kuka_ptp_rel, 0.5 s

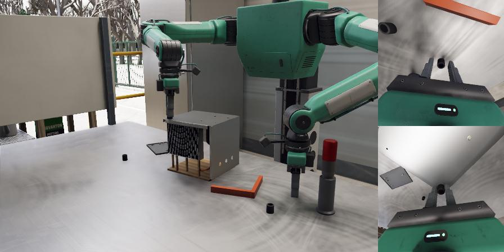R joints 91 19 -101 85 -90 80 -84, 632 -41 207, 3 -2 -100, 50 87 0, 21. L joints 70 61 -102 99 -106 62 163, 520 384 21, 0 0 -100, -87 -50 1, 38. Torso joints 684. Camera 1343 864 438, -64 -73 -24, -75 67 -3

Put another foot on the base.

R: PTP_REL {A1 0.38, A2 0.06, A3 0.23, A4 0.05, A5 0.34, A6 0.43, A7 -0.08}
R: GRIP(35.5)
L: PTP_REL {A1 0.26, A2 0.29, A3 0.16, A4 0.34, A5 0.21, A6 0.37, A7 -0.10}
L: GRIP(0.2)
